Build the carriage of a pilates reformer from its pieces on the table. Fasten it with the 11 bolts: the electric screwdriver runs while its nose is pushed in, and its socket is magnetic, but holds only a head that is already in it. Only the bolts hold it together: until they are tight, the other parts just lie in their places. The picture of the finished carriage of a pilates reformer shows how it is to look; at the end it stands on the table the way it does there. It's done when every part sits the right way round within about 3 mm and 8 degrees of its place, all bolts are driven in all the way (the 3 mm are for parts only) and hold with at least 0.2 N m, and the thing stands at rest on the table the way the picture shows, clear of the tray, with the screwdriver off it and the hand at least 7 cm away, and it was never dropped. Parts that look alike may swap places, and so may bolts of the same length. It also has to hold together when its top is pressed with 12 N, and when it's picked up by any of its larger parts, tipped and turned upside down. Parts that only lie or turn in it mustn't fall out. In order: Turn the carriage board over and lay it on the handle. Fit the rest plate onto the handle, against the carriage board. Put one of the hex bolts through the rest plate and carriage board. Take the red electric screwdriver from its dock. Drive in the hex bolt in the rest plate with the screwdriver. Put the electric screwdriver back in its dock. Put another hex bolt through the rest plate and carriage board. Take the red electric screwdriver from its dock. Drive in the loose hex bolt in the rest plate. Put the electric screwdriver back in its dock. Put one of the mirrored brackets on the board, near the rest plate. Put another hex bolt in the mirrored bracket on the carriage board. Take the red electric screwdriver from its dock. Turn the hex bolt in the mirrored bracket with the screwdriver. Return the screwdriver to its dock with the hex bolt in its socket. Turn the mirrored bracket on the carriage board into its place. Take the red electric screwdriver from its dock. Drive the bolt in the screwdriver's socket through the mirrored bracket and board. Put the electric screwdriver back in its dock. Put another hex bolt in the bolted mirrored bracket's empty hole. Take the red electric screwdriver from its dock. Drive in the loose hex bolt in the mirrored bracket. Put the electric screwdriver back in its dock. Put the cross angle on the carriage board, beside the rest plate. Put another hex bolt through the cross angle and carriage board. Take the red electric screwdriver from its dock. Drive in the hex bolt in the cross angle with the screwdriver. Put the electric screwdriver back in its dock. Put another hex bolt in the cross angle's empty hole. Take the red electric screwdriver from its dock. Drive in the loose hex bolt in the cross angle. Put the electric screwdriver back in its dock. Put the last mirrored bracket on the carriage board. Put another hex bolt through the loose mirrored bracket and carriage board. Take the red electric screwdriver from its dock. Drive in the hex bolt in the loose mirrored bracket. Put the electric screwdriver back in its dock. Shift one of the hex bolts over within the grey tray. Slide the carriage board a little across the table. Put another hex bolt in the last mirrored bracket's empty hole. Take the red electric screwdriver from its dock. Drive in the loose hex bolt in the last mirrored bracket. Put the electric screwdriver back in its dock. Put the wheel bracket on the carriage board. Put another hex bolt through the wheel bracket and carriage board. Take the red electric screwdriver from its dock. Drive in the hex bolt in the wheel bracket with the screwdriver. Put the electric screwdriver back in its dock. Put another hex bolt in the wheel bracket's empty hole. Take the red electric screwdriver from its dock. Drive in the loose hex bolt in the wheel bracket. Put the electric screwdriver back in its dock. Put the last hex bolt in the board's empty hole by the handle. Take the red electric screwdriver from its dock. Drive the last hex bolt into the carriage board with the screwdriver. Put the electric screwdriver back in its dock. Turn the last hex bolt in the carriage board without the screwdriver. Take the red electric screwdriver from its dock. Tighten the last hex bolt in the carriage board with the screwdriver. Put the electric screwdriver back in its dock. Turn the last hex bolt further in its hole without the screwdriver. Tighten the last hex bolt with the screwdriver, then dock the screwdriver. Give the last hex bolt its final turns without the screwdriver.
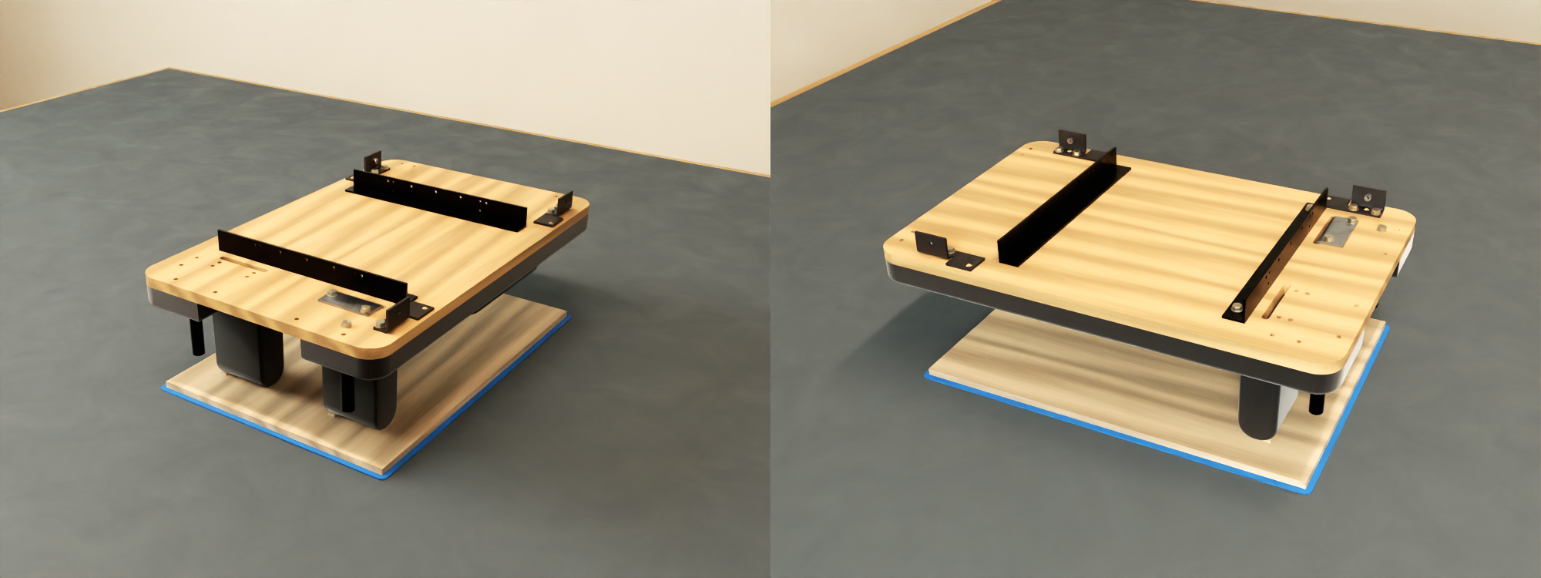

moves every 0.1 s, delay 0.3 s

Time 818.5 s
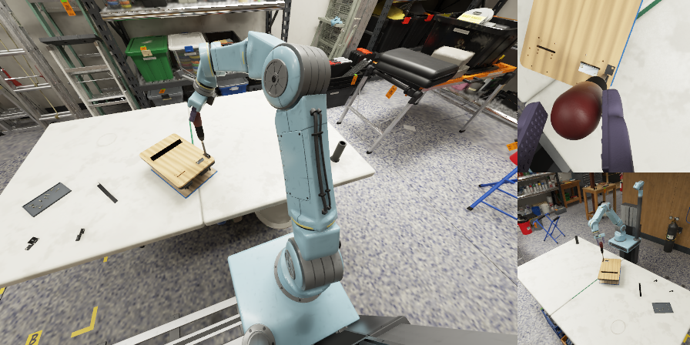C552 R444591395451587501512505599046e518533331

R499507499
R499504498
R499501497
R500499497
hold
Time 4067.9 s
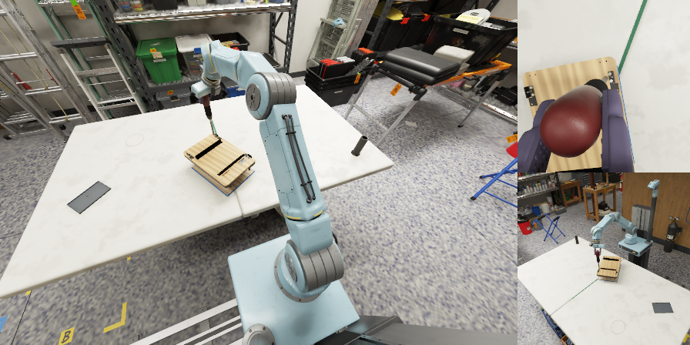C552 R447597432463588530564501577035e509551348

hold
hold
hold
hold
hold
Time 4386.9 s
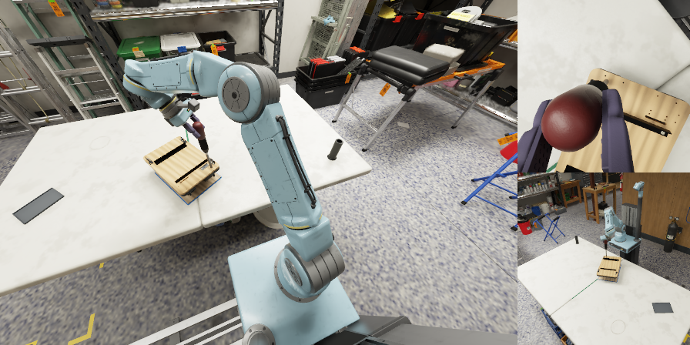C552 R452594365550586493484501401035e498540331

hold
hold
hold
hold
hold
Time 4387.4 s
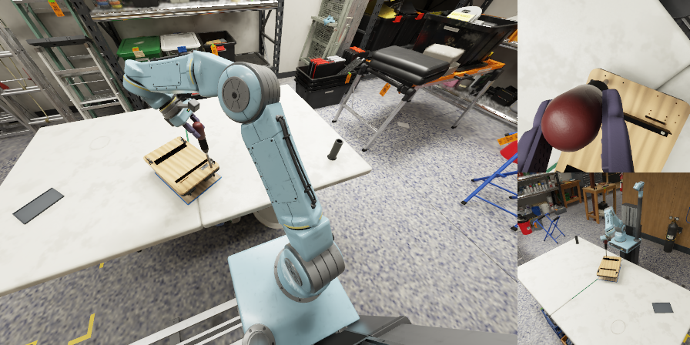C552 R452594365550586493484501401035e498540331

R500500500500502500500
R499499500500507500500
R498499500500512500500
R497499500500514500500e499507507
R497500500500513500500
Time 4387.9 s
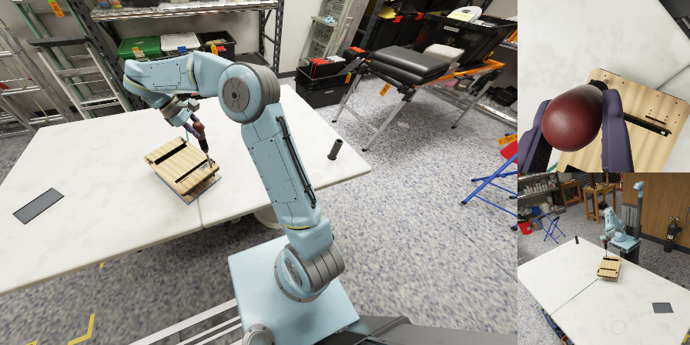C552 R452594365550586492483501401035e498540331

R498499500500513500500
R498499500500514500500
R498499501500514500500
R498499501500513500500
R498499500500513500500
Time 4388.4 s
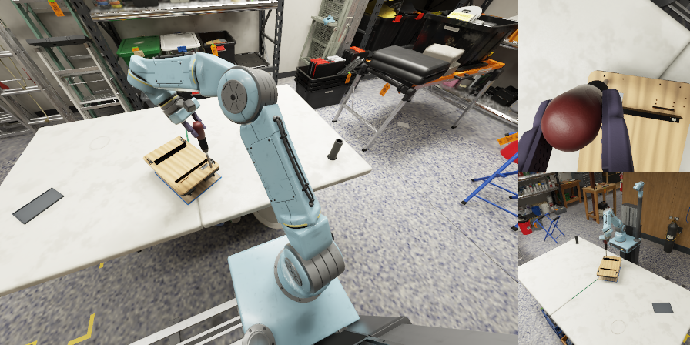C552 R451594365547586480460501408035e497543334

R498499500500512500500
R499499500500507500500
hold
hold
hold
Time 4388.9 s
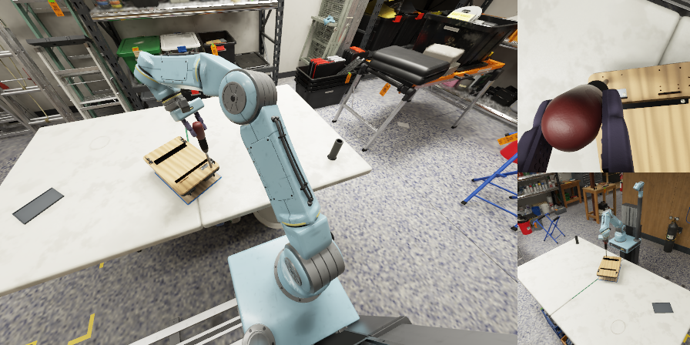C552 R449594365540586469438500421035e497545336

hold
hold
hold
hold
hold
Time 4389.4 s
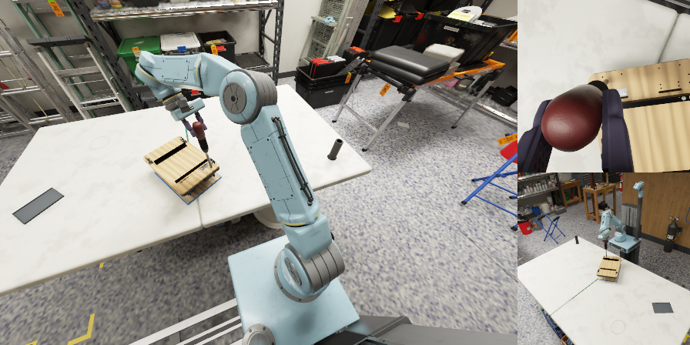C552 R449594365539586468437500423035e497545336

hold
hold
hold
hold
hold
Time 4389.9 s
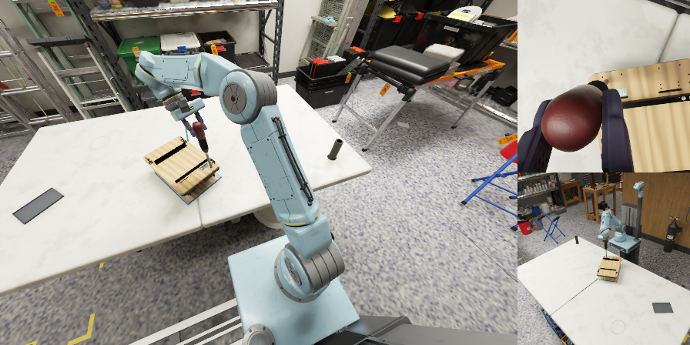C552 R449594365539586468437500422035e497545336

R500499500500501500500
R499499500500506500500
R498499501500511500500
R498499501500514500500
R498499500500514500500
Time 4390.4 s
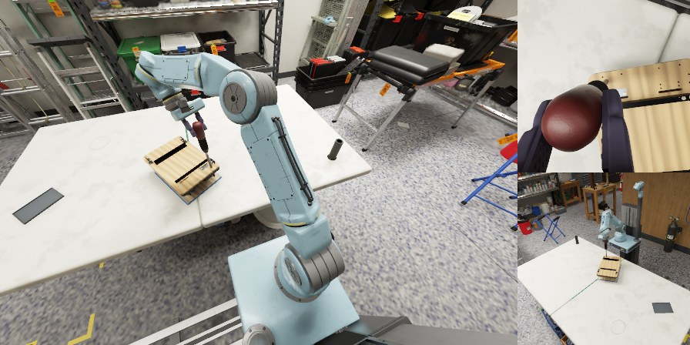C552 R449594365539586468436500423035e497545336

R498500500500513500500
R498500500500514500500
R498500501499514500500e507502506
R499500502499513500500
R499500501499514500500
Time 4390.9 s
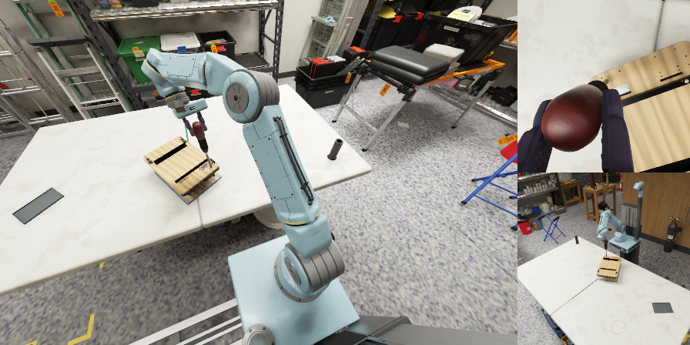C552 R448594366531586460420501440035e498546338

R499500501500513500500
hold
R500500500499502500500
hold
hold
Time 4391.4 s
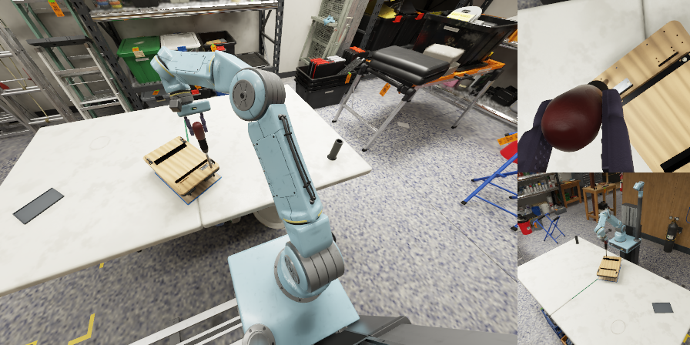C552 R447594367519587454407501463035e502546340

hold
hold
hold
hold
hold
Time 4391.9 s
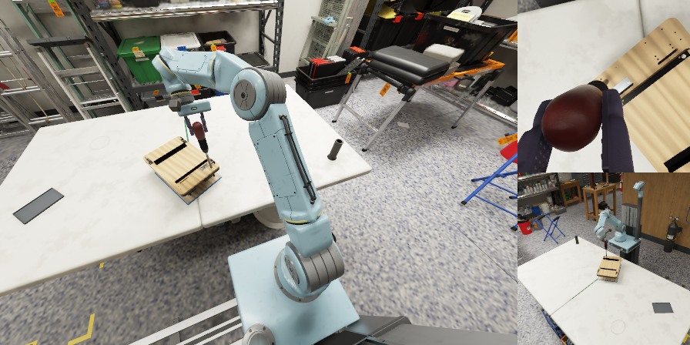C552 R447594367518586453406501465035e502546340

hold
hold
hold
hold
hold
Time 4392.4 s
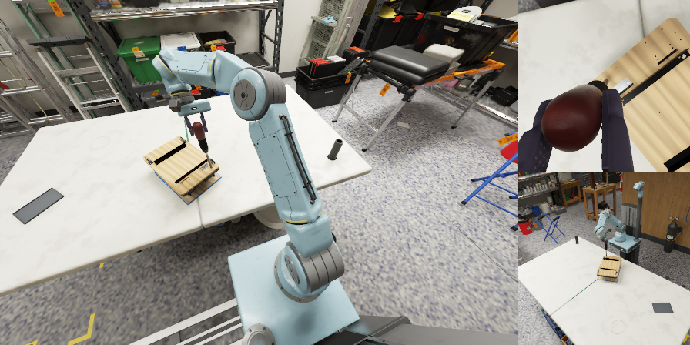C552 R447594367518586453406500465035e502546340

R500501500500503500500
R499501501500509500500
R499501502499512500500
R499501503499513500500
R499501502500514500500
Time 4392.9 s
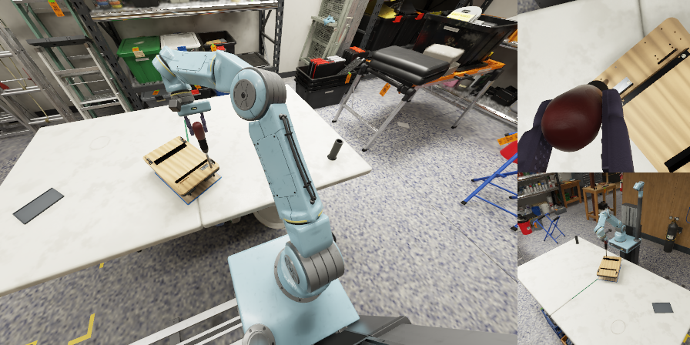C552 R447594367517587453406501466035e502546340

R499500502500514500500
R499500503500514500500
R499500503500514500500
R500500503500513500500
R500500503500513500500
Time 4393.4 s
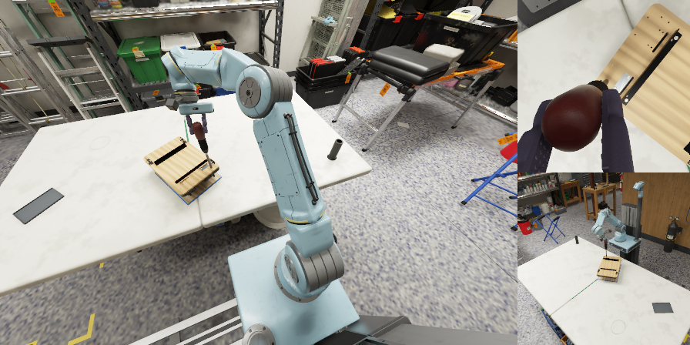C552 R447594368505586450400500491035e505544340

R500500502500511500500
hold
hold
hold
hold
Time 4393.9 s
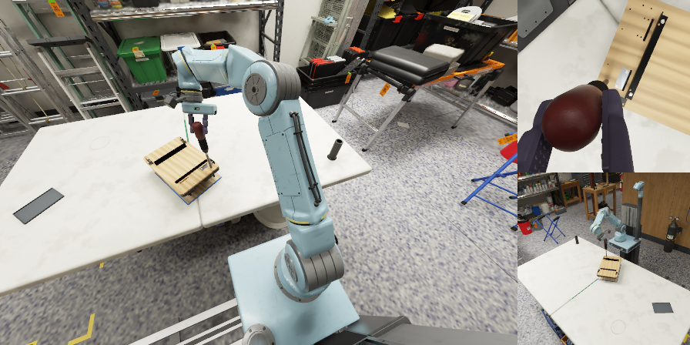C552 R446594369492586450401500515035e509542339

hold
hold
hold
hold
hold
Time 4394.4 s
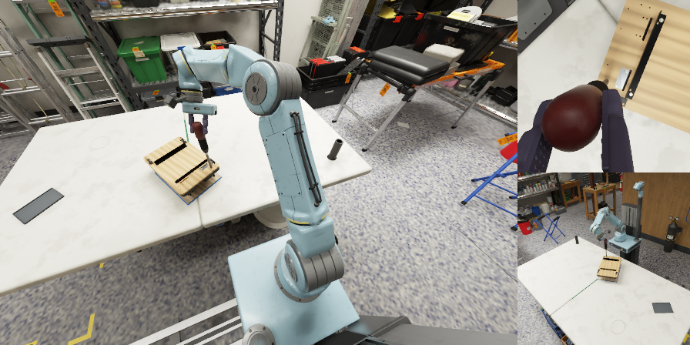C552 R447594369492586450401500516035e509542339

hold
hold
hold
hold
hold
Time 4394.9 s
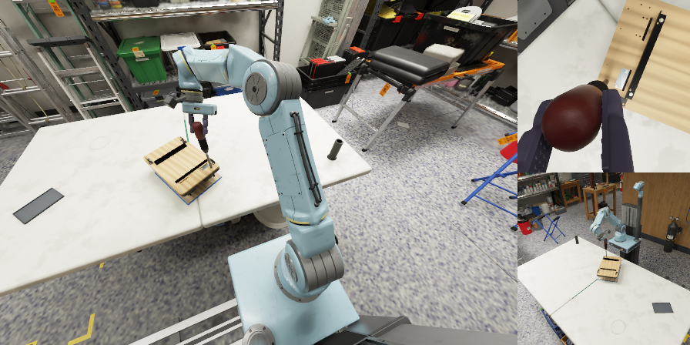C552 R447594369492586450401500516035e509542339

hold
hold
hold
hold
hold
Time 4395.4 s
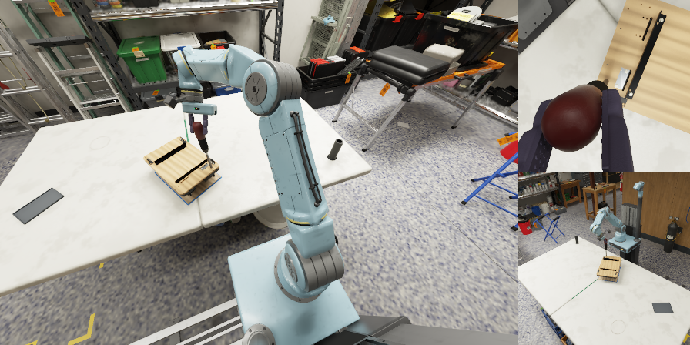C552 R447594369492586450401500516035e509542339

hold
hold
hold
hold
hold
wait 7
